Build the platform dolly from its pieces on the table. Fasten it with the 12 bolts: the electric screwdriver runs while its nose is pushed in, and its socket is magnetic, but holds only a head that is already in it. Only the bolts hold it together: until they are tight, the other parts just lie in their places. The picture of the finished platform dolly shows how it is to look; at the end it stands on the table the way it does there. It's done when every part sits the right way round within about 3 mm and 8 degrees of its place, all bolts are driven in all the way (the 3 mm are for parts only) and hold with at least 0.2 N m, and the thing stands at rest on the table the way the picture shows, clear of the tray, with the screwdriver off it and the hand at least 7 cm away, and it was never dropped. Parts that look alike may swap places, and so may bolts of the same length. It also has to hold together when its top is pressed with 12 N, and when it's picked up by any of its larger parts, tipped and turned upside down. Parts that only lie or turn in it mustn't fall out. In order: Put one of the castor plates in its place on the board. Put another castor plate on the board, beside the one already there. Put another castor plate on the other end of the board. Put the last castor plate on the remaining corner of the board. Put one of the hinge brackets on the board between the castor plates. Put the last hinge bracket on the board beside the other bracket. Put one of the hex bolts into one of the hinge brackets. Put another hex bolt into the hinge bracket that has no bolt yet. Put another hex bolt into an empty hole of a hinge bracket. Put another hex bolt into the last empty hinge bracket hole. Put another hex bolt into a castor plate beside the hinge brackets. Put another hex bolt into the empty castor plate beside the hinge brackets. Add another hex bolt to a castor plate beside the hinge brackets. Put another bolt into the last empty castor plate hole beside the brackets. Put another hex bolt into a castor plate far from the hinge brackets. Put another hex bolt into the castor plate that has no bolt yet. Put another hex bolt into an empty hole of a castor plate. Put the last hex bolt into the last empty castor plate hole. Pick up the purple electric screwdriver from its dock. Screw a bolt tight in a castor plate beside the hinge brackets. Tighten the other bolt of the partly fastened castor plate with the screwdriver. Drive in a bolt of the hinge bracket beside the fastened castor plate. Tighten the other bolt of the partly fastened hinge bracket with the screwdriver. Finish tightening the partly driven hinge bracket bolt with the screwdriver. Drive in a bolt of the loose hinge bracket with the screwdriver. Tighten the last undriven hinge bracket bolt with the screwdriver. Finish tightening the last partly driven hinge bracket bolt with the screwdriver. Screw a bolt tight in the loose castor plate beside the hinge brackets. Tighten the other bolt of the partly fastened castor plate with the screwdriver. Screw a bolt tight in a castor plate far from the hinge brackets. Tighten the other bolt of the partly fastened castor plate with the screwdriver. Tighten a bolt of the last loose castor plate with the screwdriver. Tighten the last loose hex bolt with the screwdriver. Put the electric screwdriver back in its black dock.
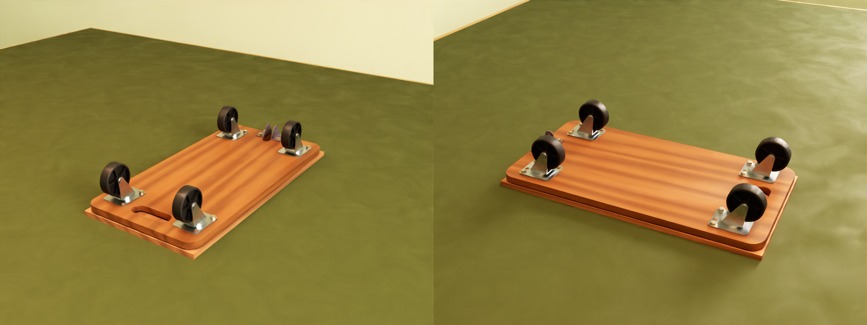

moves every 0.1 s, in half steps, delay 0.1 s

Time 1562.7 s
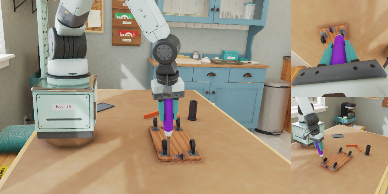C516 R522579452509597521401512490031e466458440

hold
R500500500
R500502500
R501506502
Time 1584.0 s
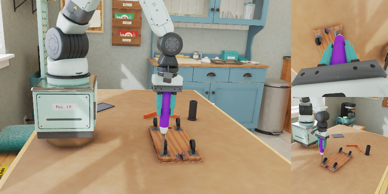C516 R520578460500600499401500489031e475451459

hold
hold
hold
hold
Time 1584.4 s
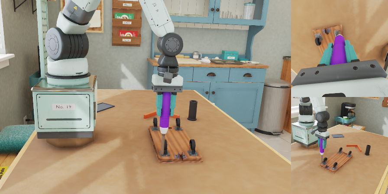C516 R520578460500600499401500489031e475452459

hold
R500506500
hold
hold
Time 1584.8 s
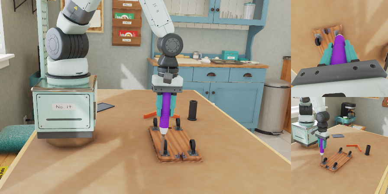C516 R520579460499600499401499489031e476452459

hold
hold
R500506500
hold
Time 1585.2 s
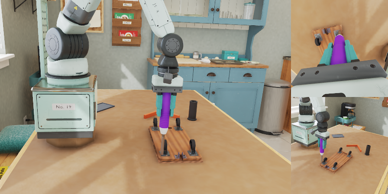C516 R520579460499600499401499489031e476452459

hold
hold
hold
hold
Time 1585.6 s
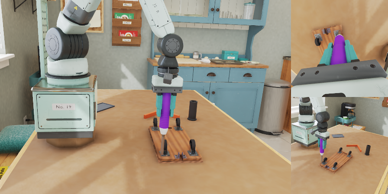C516 R520579460499600499401499489031e476452459

hold
hold
hold
hold
